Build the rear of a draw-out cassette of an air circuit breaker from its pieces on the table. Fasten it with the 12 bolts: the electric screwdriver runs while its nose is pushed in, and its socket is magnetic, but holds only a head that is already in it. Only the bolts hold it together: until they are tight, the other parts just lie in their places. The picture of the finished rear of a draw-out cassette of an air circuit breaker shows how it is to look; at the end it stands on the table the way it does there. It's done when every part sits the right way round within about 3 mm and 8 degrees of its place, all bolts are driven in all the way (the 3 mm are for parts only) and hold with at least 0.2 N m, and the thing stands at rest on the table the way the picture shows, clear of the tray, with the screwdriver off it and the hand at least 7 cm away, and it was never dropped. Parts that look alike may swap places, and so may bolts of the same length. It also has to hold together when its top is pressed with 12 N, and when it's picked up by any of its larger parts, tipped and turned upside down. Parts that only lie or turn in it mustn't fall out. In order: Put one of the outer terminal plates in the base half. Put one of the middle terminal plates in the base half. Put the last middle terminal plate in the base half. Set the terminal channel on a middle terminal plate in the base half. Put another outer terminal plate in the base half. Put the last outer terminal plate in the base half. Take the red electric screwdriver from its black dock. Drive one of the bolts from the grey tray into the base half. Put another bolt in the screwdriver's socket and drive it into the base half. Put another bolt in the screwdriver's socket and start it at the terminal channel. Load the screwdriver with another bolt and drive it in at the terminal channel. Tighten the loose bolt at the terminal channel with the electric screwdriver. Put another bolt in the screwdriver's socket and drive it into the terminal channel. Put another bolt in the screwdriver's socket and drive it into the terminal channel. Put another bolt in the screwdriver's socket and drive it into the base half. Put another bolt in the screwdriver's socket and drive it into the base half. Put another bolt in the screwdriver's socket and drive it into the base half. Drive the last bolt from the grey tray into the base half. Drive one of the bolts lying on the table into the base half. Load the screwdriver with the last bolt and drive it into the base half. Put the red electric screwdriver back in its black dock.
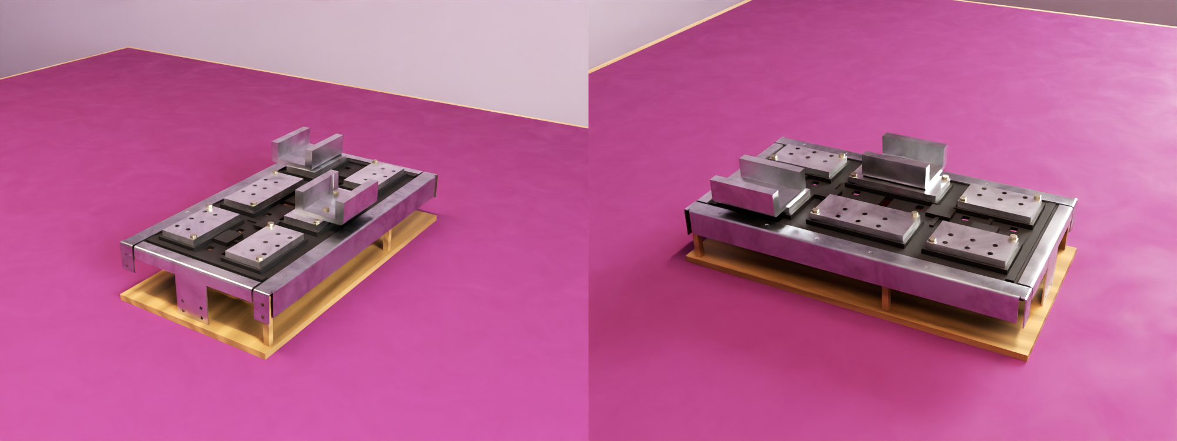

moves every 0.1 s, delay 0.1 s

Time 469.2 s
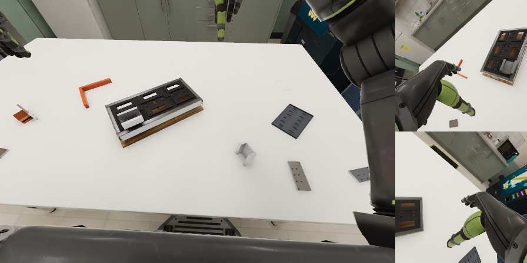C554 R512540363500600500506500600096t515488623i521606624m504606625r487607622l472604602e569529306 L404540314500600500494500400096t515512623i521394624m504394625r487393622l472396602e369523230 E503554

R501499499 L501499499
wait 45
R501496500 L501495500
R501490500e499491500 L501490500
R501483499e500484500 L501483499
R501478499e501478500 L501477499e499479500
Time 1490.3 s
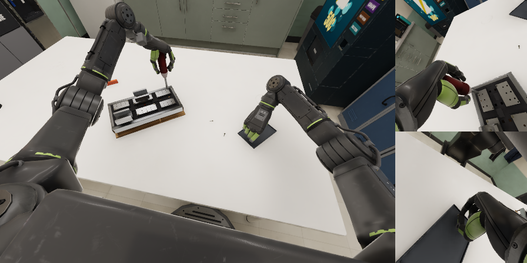C556 R554637331493599492441489420000t518541605i519554607m506545563r490543556l478542551e586585287 L462596394497600499416497446037t515484624i524433625m506431625r490457556l478459551e419575318 E512556

L499503499499500502500r500499500
L498503499499500502500
L498504499499500502500
L498503499499500502500
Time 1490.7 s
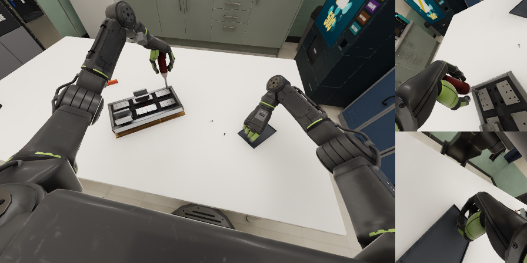C556 R554637331493599492441489420000t518541605i519554607m506545563r490543556l478542551e586585287 L461596394495600499416495446038t514484624i524433625m506431625r490456556l478459551e419574319 E512556

hold
Lt500499500
Lt501499501i500504500m500503500r500503508l500502506
L500503498i500505500m500505500r500503510l501502508
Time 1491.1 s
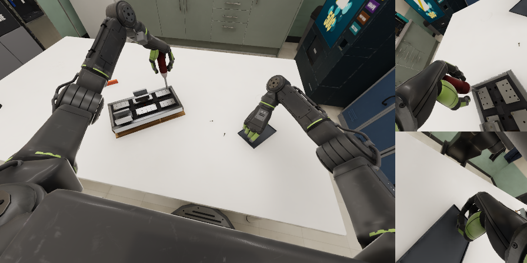C556 R554637331493599492441489420000t518541605i519554607m506545563r490543556l478542551e586585287 L461596395494600498416494446038t514485624i524433625m506431625r490456556l478459551e420574319 E512556

Li500505500
Li500500499m500505500
Lt500493499i499504499m500501499l500500501
Lt500487498i499507498m500504498r500500498l500500498
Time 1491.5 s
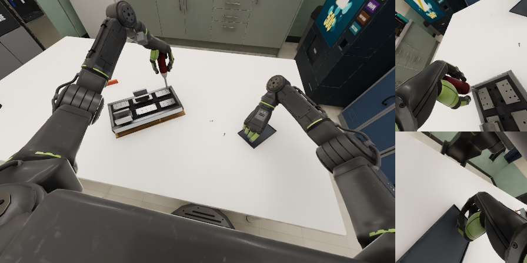C556 R554637331493599492441489420000t518541605i519554607m506545563r490543556l478542551e586585287 L461596395494600499416494446035t515485624i524435626m506435626r490459566l479461559e420574319 E512556

Lt501481497i499510498m499507497r500500497
Lt500486498i499510497m499509497l501500497
Li498510497r500500497l501500497
Lm500508497r500500497
Ll500500498
Lr500500497l500500498
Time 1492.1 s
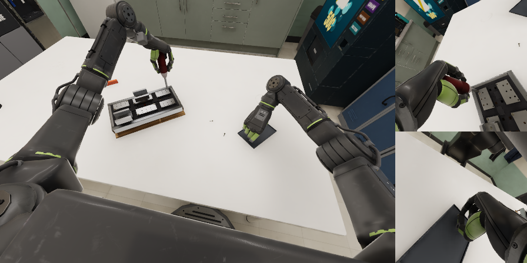C556 R554637331493599492441489420000t518541605i519554607m506545563r490543556l478542551e586585287 L461597394495600499416495446026t515478624i524437625m506436625r490459562l479461555e419574319 E512556

Ll500500498
Lr500500497l500499498
Ll500499498
Lt499488498r500499497
Ll500499499
Lr500499497l500499499
hold
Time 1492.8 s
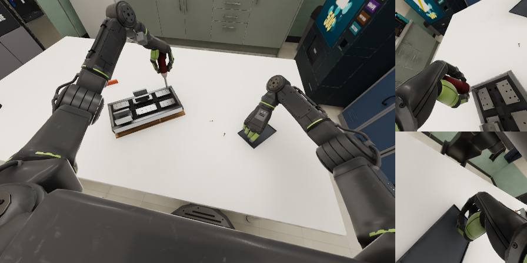C556 R554637331493599492441489420000t518541605i519554607m506545563r490543556l478542551e586585287 L461597394495600499416495446026t515478624i524437625m506436625r490458558l478459552e419574319 E512556

Ll500499499
Lr500499498
hold
hold
Lr500499498
hold
hold
hold
hold
hold
Lt499488498
hold
hold
hold
hold
hold
Lt498489498
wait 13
Rt501505497
hold
hold
hold
hold
hold
Re501495502
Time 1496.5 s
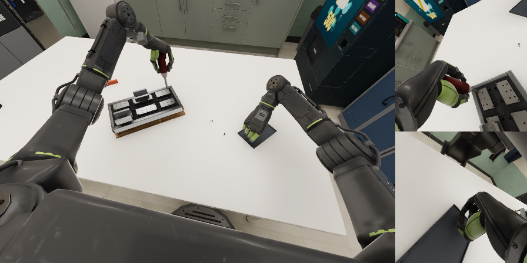C556 R554637331493599492441489420000t518541605i519554607m506545563r490543556l478542551e586585287 L461597394495600499416495446026t515478624i524437625m506436625r490457557l478458551e419574319 E512556

R500498499
R500497500500501501500 L499502499
R499496500499503502500e501495502
R497493500498506503500 L499501499500500501500
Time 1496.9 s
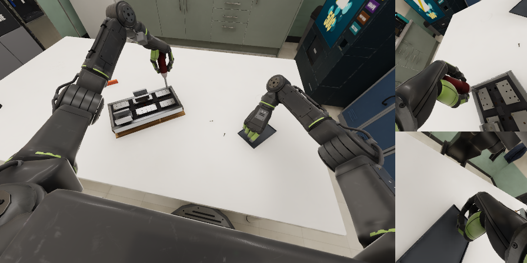C556 R554636332493599492440489421000t518541605i519554607m506545563r490543556l478542551e586584287 L461596395495600498416495446026t515478624i524437625m506436625r490457557l478458551e420574319 E512556

R496489501497509505500e504492502 L500499499
R495488501495512508500 L500498498t498488497
R496488502494514508500 L500497498
R495489501493514509500 L500493498
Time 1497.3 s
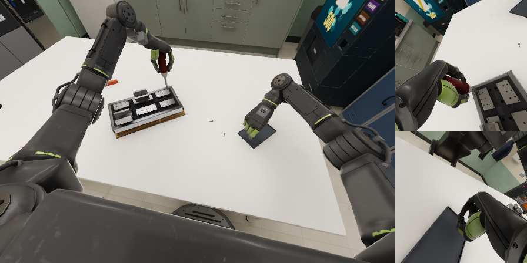C556 R552633332484598488432480429000t518541605i519554607m506545563r490543556l478542551e588581287 L461596394495600498416495446026t515478624i524437625m506436625r490457557l478458551e420574319 E512556

R494490500492514509500 L500489498
R494491500491514508500 L500483498501500500500t498489498
R494491500491514508500 L500479498i499509497
R494491500491514508500 L503480497t499488498
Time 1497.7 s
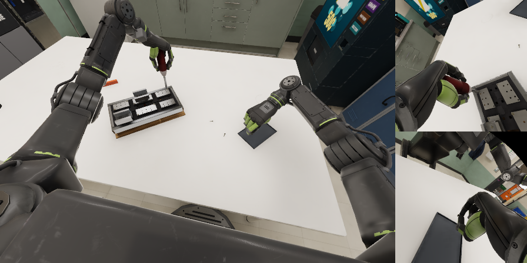C556 R549629333469593481422464449000t518541605i519554607m506545563r490543556l478542551e589584285 L461593394494600499416495446026t514478624i523437625m506436625r490457557l478458551e420573319 E512556

R494492501490514508500 L506480494m500507497
R494492502490513507500 L510480490500501499500
R494492501489513507500e502504496 L514480485500501498500
R493491501489512507500 L517480482500501497500
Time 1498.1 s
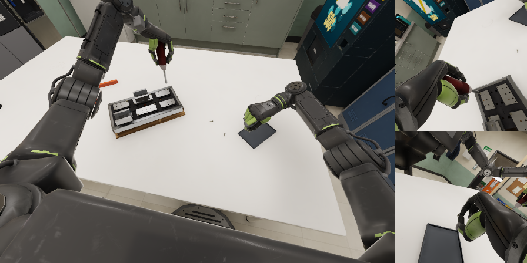C556 R546625334454585476419448472000t518541605i519554607m506545563r490543556l478542551e590587283 L463585392495600499416495447026t514479624i524438625m506436625r490457557l478458551e420570320 E512556

R493492500488512507500 L518482480500501497500
R492492501488512507500 L519484479500501497500
R491492501487512507500 L520484479500501497500
R491492501487511507500 L520484478499501497500
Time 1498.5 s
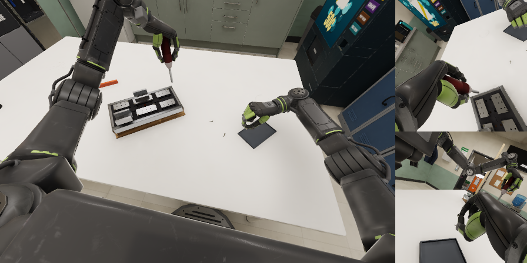C556 R542622335441575471422437497000t518541605i519554607m506545563r490543556l478542551e591590280 L471579384499600499415499448026t514479624i524438625m506436625r490457557l478458551e420571320 E512556

R491492501486510506500 L520486478499501497500
R491492501486510506500 L520487479500501497500
R491493501486510506500 L520486479500501497500
R492493501485509506500 L520486478500501497500t500487498
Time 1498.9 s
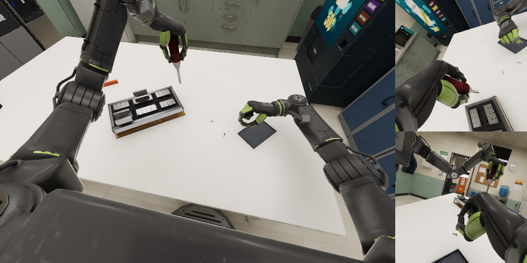C556 R537618336429562467430432522000t518541605i519553607m506545563r490543556l478542551e592594276 L480573376504600499414503449026t514479624i524438625m506436625r490457557l478458551e421573320 E512556

R492493501485508506500 L521487478500501498500
R492493502485508506500 L521488478500501498500
R492493502484507505500 L521488478500501497500
R491494501484507505500 L521488478500501497500
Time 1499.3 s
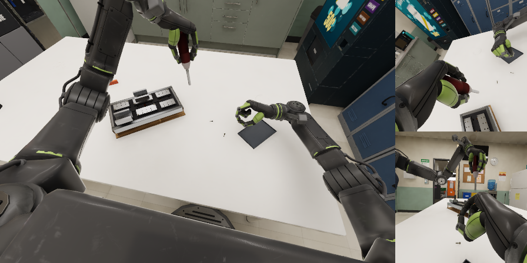C556 R534615337420548464440434546000t518541605i519553607m506545563r490543556l478542551e592598272 L489568367507600499414506450026t514479624i524438625m506436625r490457557l478458551e424573320 E512556

R491494501484506505500e497512491 L521488479500501497500
R492494501483506505500 L521488479500501497500
R492495501483505505500 L521489478500502497500
R492495501483504505500 L520489478500501497500
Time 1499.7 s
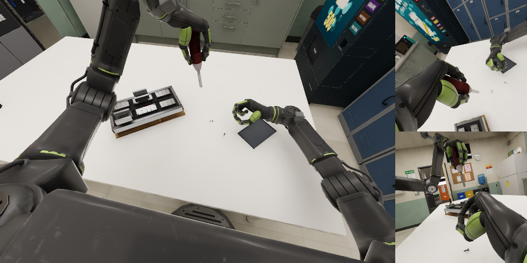C556 R530612338413532462450444566000t518541605i519553607m506545563r490543556l478542551e592602269 L498564358512599499413510451026t514479624i524438625m506436625r490457557l478458551e429574321 E512556

R492494501483504505500e496508494 L520489478500501497500
R492494501483504505500 L520489478500501497500
R492495501483503505500i500497499e494510494 L520488477500502497500
R493495501482502505500 L519489479500501497500
